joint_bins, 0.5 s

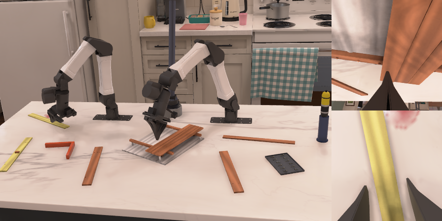R joints -50 -3 134 44 109 -112, 158 -563 792, -21 -27 -94, -88 48 6, 52. L joints 41 21 94 33 96 8, 410 15 828, 46 -25 -85, 51 86 2, 0. Camera 2036 417 1634, -90 -20 -38, -19 98 -6

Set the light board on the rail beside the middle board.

128 128 128 128 128 128 178 124 134 122 131 123 127 0
